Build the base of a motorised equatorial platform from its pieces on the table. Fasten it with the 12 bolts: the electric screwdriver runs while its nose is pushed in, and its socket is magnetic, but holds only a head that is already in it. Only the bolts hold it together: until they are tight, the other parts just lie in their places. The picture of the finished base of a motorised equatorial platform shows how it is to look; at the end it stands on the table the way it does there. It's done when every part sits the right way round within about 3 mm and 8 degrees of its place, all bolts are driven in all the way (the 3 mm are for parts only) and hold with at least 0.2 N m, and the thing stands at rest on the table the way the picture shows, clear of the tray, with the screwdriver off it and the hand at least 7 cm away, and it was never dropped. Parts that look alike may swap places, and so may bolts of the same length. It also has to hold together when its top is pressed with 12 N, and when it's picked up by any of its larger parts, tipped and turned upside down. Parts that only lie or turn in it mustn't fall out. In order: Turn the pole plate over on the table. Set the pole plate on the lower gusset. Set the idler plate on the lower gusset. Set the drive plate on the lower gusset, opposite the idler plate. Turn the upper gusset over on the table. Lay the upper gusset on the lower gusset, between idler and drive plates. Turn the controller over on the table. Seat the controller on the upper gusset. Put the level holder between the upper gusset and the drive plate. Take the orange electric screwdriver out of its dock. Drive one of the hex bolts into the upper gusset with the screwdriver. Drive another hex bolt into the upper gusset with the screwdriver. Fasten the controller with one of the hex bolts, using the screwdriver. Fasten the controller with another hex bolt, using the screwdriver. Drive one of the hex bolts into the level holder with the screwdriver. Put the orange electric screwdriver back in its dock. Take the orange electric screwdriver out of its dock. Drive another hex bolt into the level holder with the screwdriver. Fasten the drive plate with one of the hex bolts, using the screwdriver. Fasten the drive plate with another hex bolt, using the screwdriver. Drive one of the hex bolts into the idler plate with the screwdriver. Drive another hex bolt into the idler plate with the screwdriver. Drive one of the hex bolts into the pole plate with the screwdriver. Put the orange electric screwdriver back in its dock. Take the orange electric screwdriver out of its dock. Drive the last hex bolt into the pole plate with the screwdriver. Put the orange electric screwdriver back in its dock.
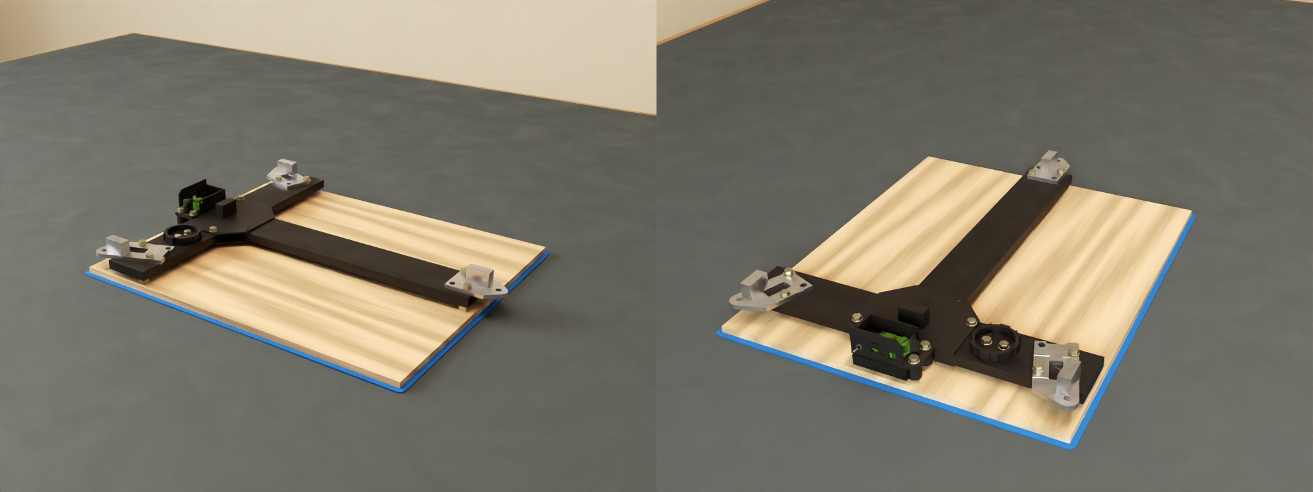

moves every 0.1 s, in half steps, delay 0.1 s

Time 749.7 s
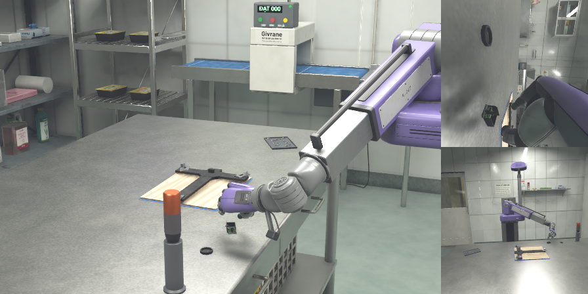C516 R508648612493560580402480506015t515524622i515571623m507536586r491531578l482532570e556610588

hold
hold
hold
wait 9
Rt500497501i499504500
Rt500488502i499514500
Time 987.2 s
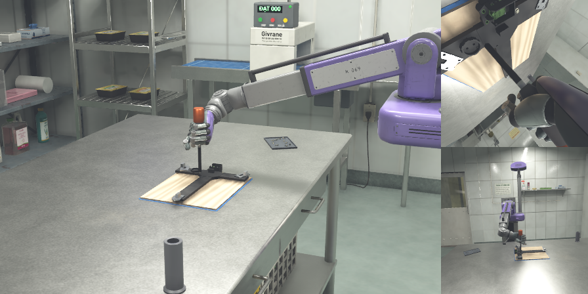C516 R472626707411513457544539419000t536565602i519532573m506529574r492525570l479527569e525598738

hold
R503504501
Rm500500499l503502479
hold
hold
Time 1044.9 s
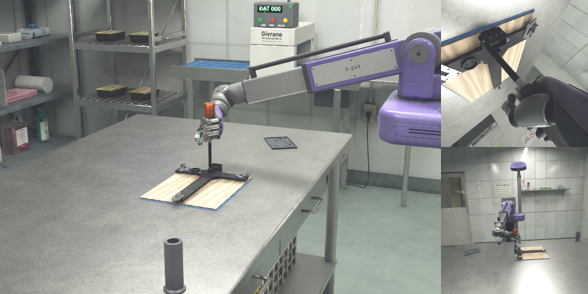C516 R481624714420513441558540429000t536565601i519531573m506529574r492525570l479527569e526596748

R503498505497502499500
R500500504
R497500504
R496500502t498503499
R497500499
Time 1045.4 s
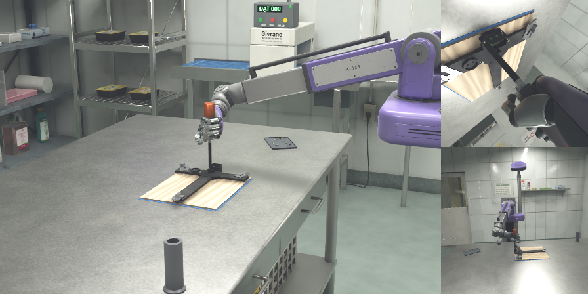C516 R481624715420513442558539429000t536565602i519532573m505529574r492525570l479527569e526596749

R498500496i501499498
R500502496
R503502496
R504502498l503501481
R502504499
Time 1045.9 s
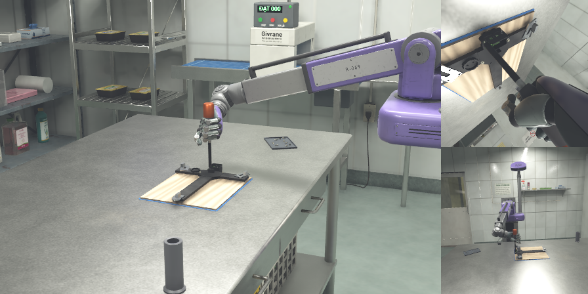C516 R481625714420513442558539429000t536565602i519532574m505528574r492525570l479527569e526596749

R502506499
Rm500500499
Rl503501482
hold
Rt497503498
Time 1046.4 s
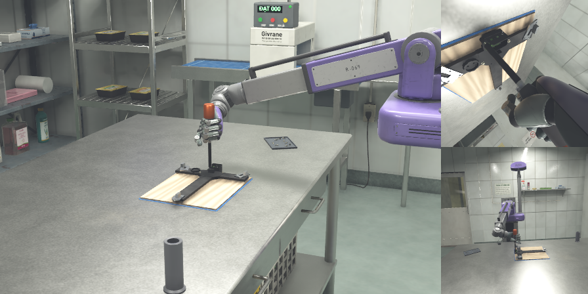C516 R481625714420514442558540429000t536565602i519532574m505529574r492525570l479527569e526597749

Rm500501500
hold
Rt498503498l504501482
R500504500
Ri501498497
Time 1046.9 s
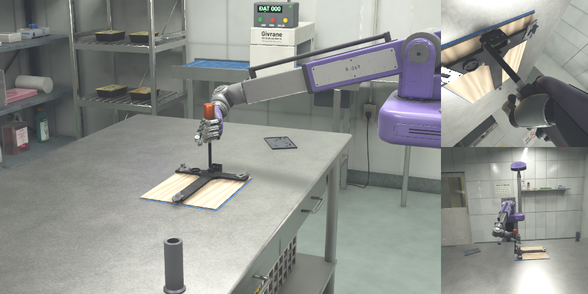C516 R481625714420514442558540429000t535565602i519532574m505529574r492525570l479527569e526596749

Rm500500499
hold
R500504500i501499497
hold
hold
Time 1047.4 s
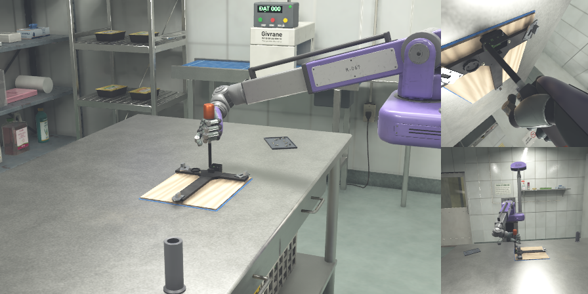C516 R481626714420514442558540429000t536565602i519531574m505529574r492525570l479527569e526597749

R502502499
hold
R502504499t499504498m501499499
Ri501500497
hold
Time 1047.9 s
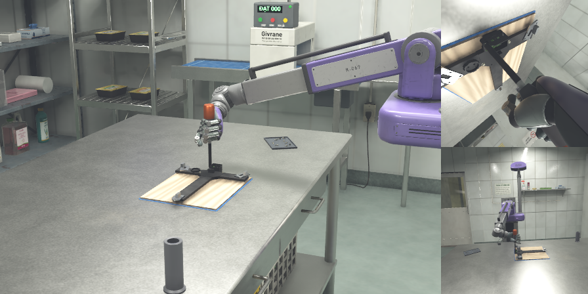C516 R481626714420514442558540429000t536565602i519531574m506529574r492525570l479527569e526597749

hold
hold
Rm499500499
hold
R501504502
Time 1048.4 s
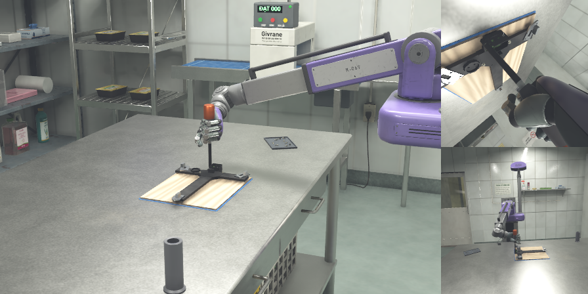C516 R481626714420514442558540429000t536565602i519532573m506528574r492525570l479527569e526597749

hold
hold
R502502499
hold
hold
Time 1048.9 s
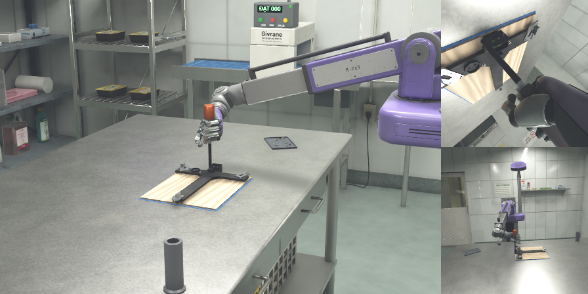C516 R481626714420514442558540429000t536565602i519532573m505528574r492525570l479527569e526597749

R503504501i501499497m500501499
Rl503501482
hold
Rt498503498
hold
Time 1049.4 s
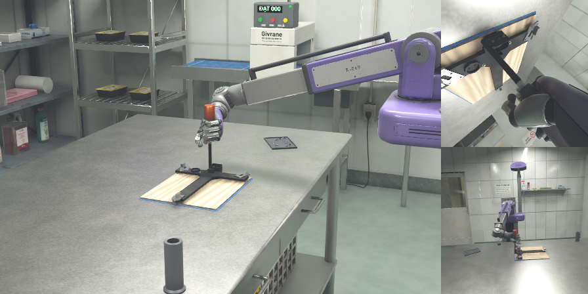C516 R481626714420513442558540429000t536565602i519532574m505529574r492525570l479527569e526597749

hold
hold
hold
hold
Rm501500498
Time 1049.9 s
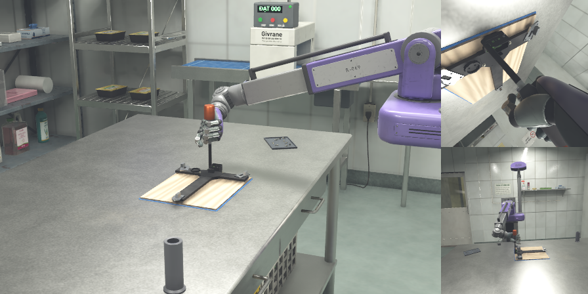C516 R481626714420513442558540429000t536565601i519532574m505529574r492525570l479527569e526598749

Rl504501482
hold
Rm500499499
hold
Ri500499497r501503484
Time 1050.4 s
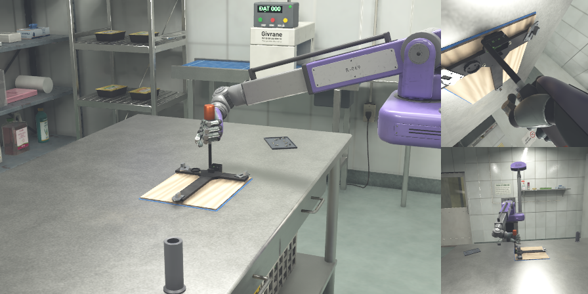C516 R481626714420513441558540429000t536565601i519532574m506529574r492526570l479527569e526598749

R502504499t498503499
hold
hold
hold
hold
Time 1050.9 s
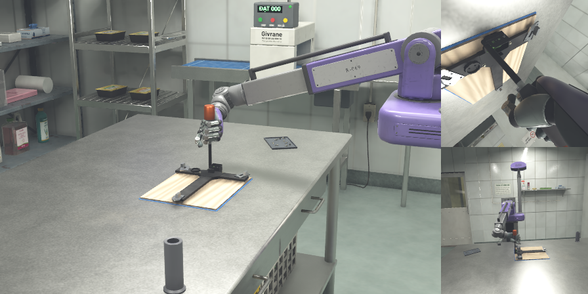C516 R481626714420513442558540429000t536565602i519531574m506529574r492526570l479527569e526598749

hold
hold
Ri501499497
Rm499500499
Rt498504498r500503483
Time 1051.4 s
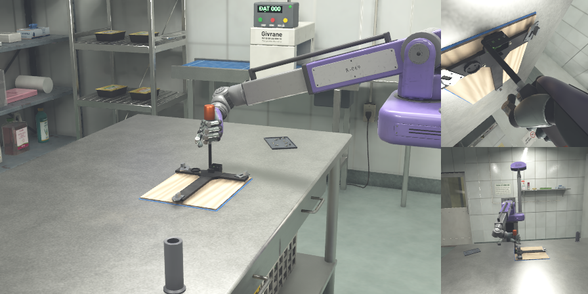C516 R481626714420513442558540429000t536565602i519531574m506529574r492526570l479527569e526598749

hold
hold
hold
hold
Rm501501499
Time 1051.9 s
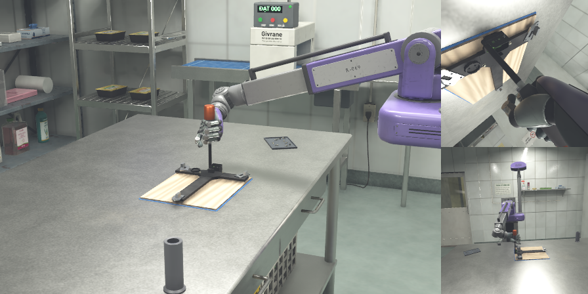C516 R481626714420513442558540429000t536565602i519531574m505529574r492526570l479527569e526598749

hold
hold
hold
hold
Rm500500499
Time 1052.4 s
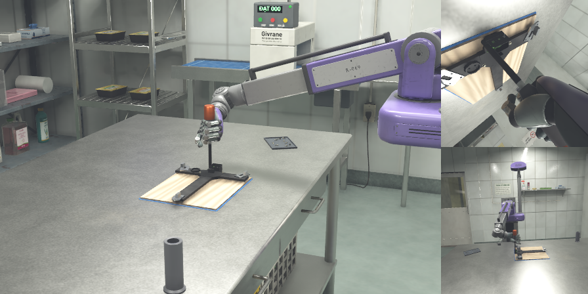C516 R481626714420513442558540429000t536565602i519531574m506529574r492526570l479527569e526598749

Rt498504497
hold
Rl503500481
Rm500499499
hold
hold
hold
Rt498504499r500503483
hold
Rl504501481
hold
hold
Rm499500499
Rt498504497
hold
hold
hold
Rm501501499
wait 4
Rm500500499
hold
hold
hold
Rm500499499
hold
hold
R503496501
R503490501
R507486506498500501500
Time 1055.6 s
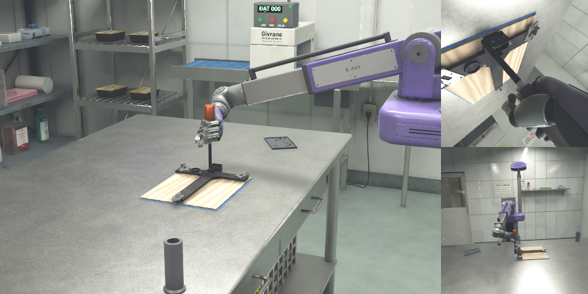C516 R481626714420513442558540429000t536566601i519531574m506529574r492525570l479527569e526597749

R515484513501498502500
R528482522506496504500
R542488529512494503500t498503499
R556494540520490504500
R566502546525486506500
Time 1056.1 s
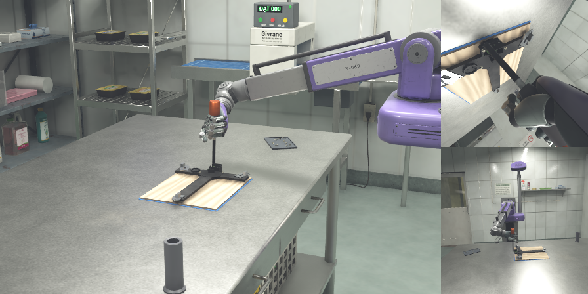C516 R486623719421513440559544433000t536565602i519531574m506528574r492526570l479527569e531594752

R572508554528486507500m500501498
R573510556528486507500
R576512557528484507500
R578514556528484507500m500500499
R578516556530484508500
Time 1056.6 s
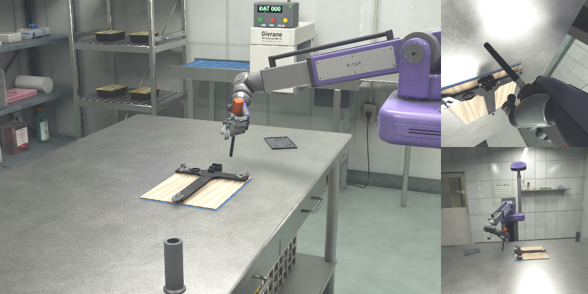C516 R505626732428522434562563453000t536565602i519531574m506529574r492526570l479527569e544588760

R576516557530484508500
R575518560529484506500
R577520563529484506500
R577520563529486506500
R577522563529486506500t498504498
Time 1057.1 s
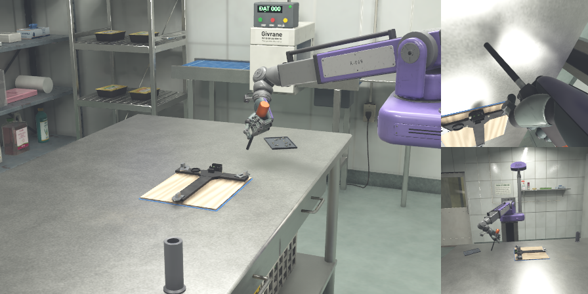C516 R526631748436533431561577479000t536565602i519531574m506529574r492526570l479527569e560586768

R576524566529484506500
R577526570528484507500
R576526570528486507500
R576526570529486506500m500499499
R571526570529486506500
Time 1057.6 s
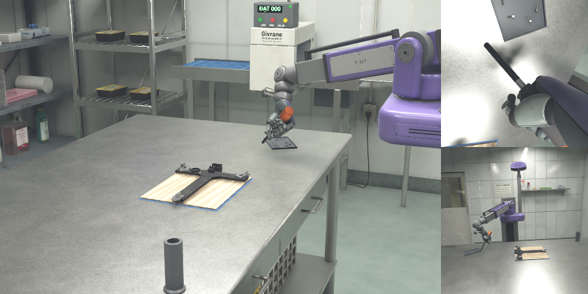C516 R546639766441544432555583506000t536565602i519531574m506529574r492526570l479527569e577586775

R569526571528486507500
R563526567525488506500
R558526561521490503500
R541526545516494501500i500500496
R524524526
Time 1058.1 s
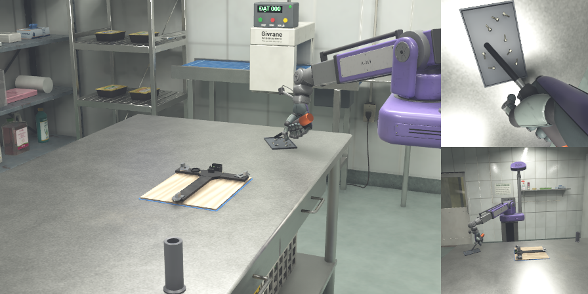C516 R564647784446554435546583530000t536565602i519531574m506528574r492526570l479527569e592589784

R510514511t498503498
Rm500500499
hold
Ri501499497
hold
Rm500501499
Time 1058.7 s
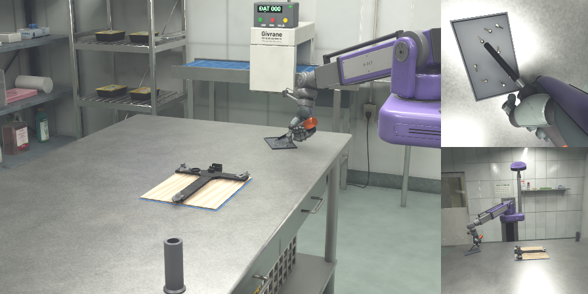C516 R567650788446556437546582533000t536566601i519532573m506529574r492526570l479527569e594592785

hold
hold
Rt499502498
hold
Ri501498497r500503482
Rt498502499
hold
Rm500500499
Rt498502500
hold
Ri500499496m500499499
hold
hold
hold
hold
hold
Ri501500497
Rt498503498
hold
hold
Rm500500499
hold
hold
Rm500501499
hold
hold
hold
hold
hold
hold
Rt498503499
Ri501499497m500500499
hold
hold
Rm500499499
hold
hold
Ri500499496
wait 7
Rm500500498
hold
hold
hold
Rm500501499
Ri501498497
hold
hold
hold
Rm500500499
Ri501499497l503500480
hold
hold
Rm500499499
hold
hold
Ri501500496l504501481
hold
hold
Rm500500499
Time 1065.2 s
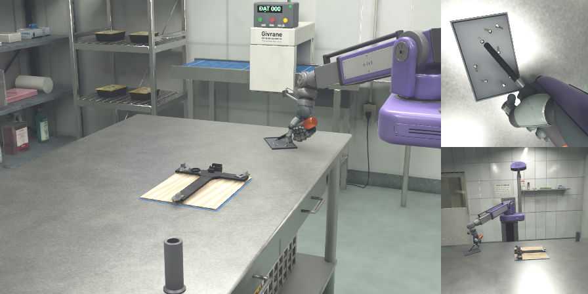C516 R567650788446556437546582533000t536565602i519532573m505529574r492525570l479527569e594592785

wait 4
Rm500501499
R500498500i500499497
R498500501
R494502501503502501500
R494504501
R496506502m500500499
R494504510
R490500516
